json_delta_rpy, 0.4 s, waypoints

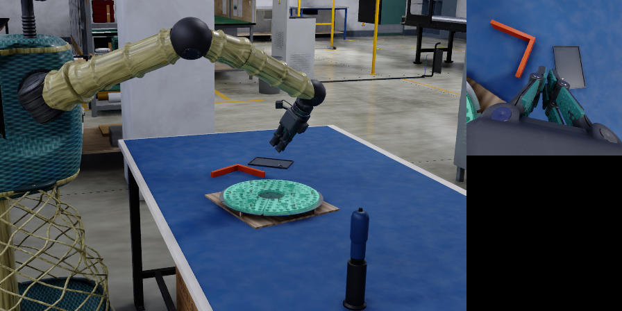R 819 -312 109, -27 49 -83, 87 50 1, 6. Base. Camera -31 -2162 646, 33 90 -27, 94 -35 0

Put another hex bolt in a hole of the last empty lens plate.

{"arm": {"position": {"x": -37.4, "y": -91.0, "z": -6.0}, "rotation": {"roll": -25.4, "pitch": -13.5, "yaw": 8.0}, "grip": 0.04}, "base": {"forward": 0.0, "left": 0.2, "turn_left": 0.0}}
